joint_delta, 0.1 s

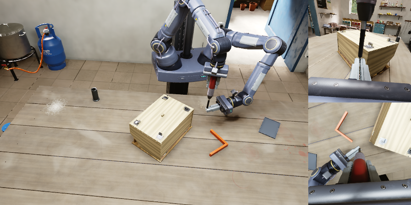R joints -56 44 -43 85 11 68 40, 470 -19 330, 0 1 -100, -42 -91 0, 31. L joints 21 69 13 97 67 54 19, 469 -9 158, 9 -98 -16, -100 -9 1, 2. Torso joints 590. Base. Camera 1309 -475 1033, -73 14 -67, 18 98 1

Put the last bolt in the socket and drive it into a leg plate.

R500499500501500500500490 L500500500500500500500498
